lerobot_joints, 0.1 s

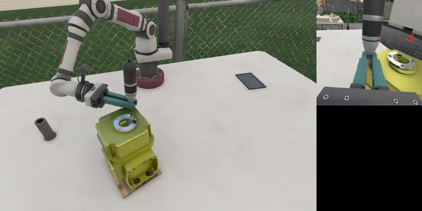R joints 46 55 84 30 117 -2, 434 -123 207, 44 88 -15, 90 -45 1, 9. Camera 866 -125 561, -74 15 -65, 22 97 -4
{"j1.pos": 45.8, "j2.pos": 55.0, "j3.pos": 84.4, "j4.pos": 29.6, "j5.pos": 117.1, "j6.pos": -1.7, "grip.pos": 12}

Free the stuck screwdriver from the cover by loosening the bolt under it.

{"j1.pos": 45.6, "j2.pos": 55.1, "j3.pos": 84.6, "j4.pos": 29.8, "j5.pos": 117.3, "j6.pos": -1.5, "grip.pos": 1}
